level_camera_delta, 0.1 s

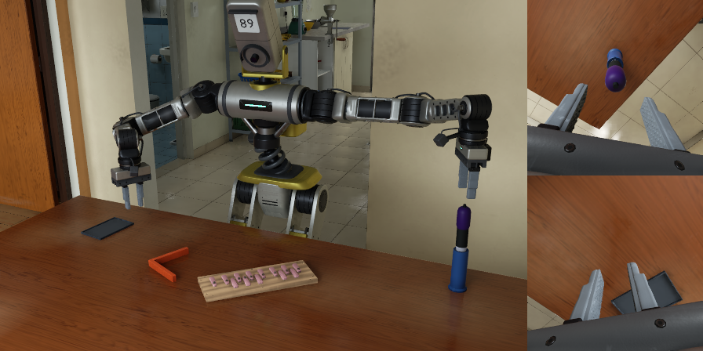R -418 697 1760, 0 100 0, -84 0 -55, 30. L 500 544 1432, -1 100 0, 4 0 100, 66. Base. Camera 829, -1 33 94, 100 2 0

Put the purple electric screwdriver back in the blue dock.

R500500500 L500492500500500500500 B500500500
